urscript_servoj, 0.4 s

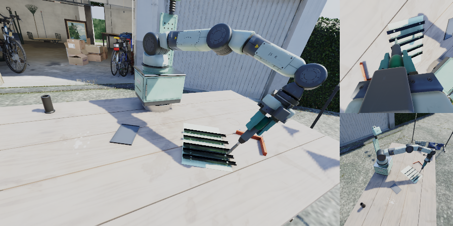R joints -27 75 -19 35 4 90 50, 585 143 170, -22 -34 -92, -48 -78 40, 34. Camera 861 -372 451, -77 43 -47, 43 90 11
servoj([-0.4640, 1.3081, -0.3280, 0.6087, 0.0627, 1.5730, 0.8711])
rq_move(163)

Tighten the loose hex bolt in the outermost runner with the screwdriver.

servoj([-0.3962, 1.0000, -0.2714, 1.1429, 0.1332, 1.1343, 0.7269])
rq_move(254)
